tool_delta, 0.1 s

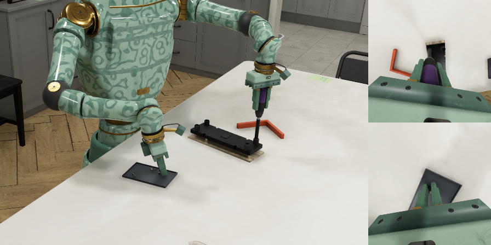R -29 834 1428, 24 97 7, 25 1 -97, 10. L 286 671 1607, 0 100 0, -87 0 -50, 31. Base. Camera 851, 2 42 91, 100 -5 0

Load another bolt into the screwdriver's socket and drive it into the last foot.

R501500502500485500501 L500500506500500500470
